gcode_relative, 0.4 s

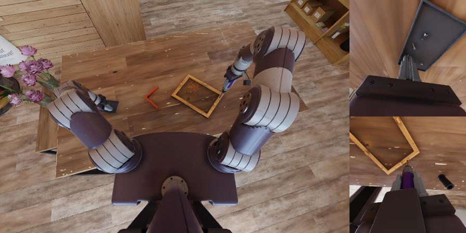R 477 -313 211, 1 2 -100, 49 -87 -1, 31. L 406 451 23, 2 -26 -97, 100 6 0, 2. Base. Head 0 68. Camera 1 1 888, 37 0 -93, 0 -100 0

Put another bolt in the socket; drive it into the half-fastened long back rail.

T1 G91 G1 X-19.8 Y41.3 Z4.1 A4.5 B1.5 C-4.2 S0.3
T2 G91 G1 X-4.3 Y-23.9 Z28.3 A0.4 B4.7 C11.5 S0.0
